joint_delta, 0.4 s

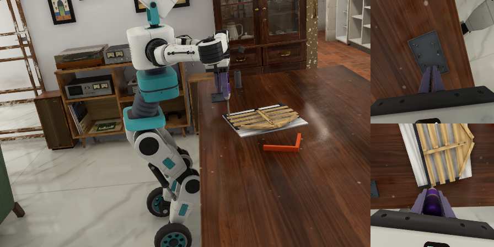R joints 99 63 -94 132 -84 91 92, 333 -238 146, 0 -1 -100, -39 -92 1, 35. L joints 69 42 -81 111 -106 91 132, 410 162 34, 0 0 -100, -90 43 0, 6. Torso joints 312. Base. Camera -128 -1794 663, 14 92 -37, 97 -20 -13

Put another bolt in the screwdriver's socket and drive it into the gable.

R500510502502501497492465 L500500500500500500500502 B500500500
